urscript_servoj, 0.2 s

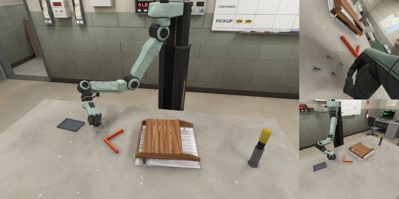R joints 17 31 76 45 -97 -97, 696 -34 14, 29 6 -95, 9 99 10, 0, tips 22 46 128, 25 64 130, 8 52 81, -13 50 72. Torso joints 537. Base. Camera 1147 823 768, -64 -56 -53, -65 76 -1
servoj([0.3022, 0.5458, 1.3177, 0.7885, -1.6882, -1.6936])
rq_move(255)
set_thumb([0.022, 0.046, 0.128])
set_index([0.025, 0.064, 0.130])
set_middle([0.008, 0.052, 0.081])
set_ring([-0.013, 0.050, 0.072])
set_torso([0.537])
set_base([0.000, 0.000, 0.0000])

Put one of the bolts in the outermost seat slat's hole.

servoj([0.2835, 0.5429, 1.3629, 0.7777, -1.7073, -1.6416])
set_thumb([0.022, 0.048, 0.127])
set_middle([0.008, 0.052, 0.082])
set_base([0.000, 0.000, 0.0002])
